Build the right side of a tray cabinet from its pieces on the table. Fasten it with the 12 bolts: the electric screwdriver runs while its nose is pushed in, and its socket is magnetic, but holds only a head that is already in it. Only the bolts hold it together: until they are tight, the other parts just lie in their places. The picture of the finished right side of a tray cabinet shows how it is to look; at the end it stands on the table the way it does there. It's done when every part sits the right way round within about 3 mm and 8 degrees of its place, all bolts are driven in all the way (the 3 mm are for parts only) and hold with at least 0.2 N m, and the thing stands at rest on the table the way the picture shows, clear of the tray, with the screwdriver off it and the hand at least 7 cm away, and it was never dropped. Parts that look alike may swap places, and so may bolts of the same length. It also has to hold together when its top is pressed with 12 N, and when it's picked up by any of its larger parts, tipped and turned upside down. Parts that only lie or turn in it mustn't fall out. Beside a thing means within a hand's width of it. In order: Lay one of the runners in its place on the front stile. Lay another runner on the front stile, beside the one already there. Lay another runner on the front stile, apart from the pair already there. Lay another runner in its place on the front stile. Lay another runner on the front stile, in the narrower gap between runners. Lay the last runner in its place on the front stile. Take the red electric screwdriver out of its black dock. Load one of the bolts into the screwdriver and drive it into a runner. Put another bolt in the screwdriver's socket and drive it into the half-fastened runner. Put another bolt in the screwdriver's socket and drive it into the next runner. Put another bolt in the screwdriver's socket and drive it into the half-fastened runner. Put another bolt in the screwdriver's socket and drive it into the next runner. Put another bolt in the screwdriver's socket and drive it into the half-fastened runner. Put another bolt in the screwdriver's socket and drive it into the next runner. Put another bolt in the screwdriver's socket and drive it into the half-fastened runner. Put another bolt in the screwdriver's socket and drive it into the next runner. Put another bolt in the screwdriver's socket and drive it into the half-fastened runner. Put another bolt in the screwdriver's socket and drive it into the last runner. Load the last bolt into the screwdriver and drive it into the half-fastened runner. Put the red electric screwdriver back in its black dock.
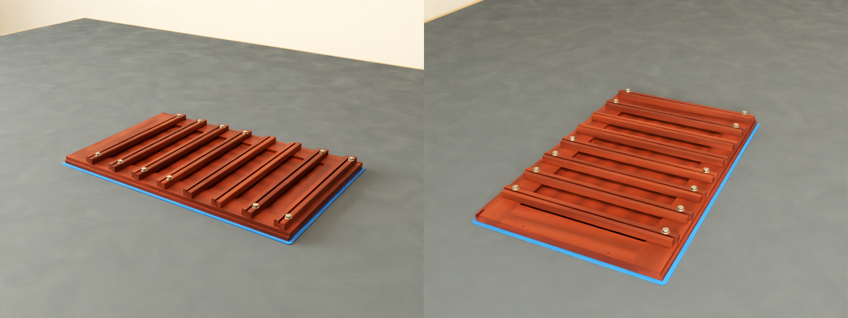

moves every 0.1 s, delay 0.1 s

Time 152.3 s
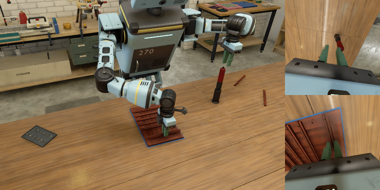C536 R528712455500600501531500405011e455647479 L611646518500600500469500595025e653616578

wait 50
R500502500
R499504500
R499506500
R500506500
R501505500
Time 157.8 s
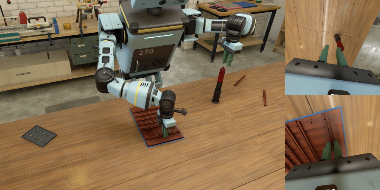C536 R528714455500600500531500405011e455648480 L611646518500600500469500595025e653616578

R500505500
hold
R500504500
hold
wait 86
R500504500501500500514 L502502500500501500507
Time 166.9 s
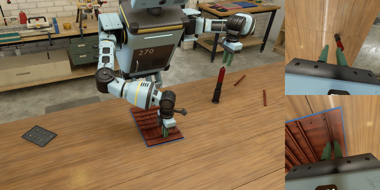C536 R528714455500600500532500405011e455648480 L611646518500600500469500595025e653616578

L506505502500505500500e502497508
R500502499 L513509503500510500500
R500498498 L521515504500517500500e505503519
R500493498 L529521507500523500500
R498486499 L535525510500528500500
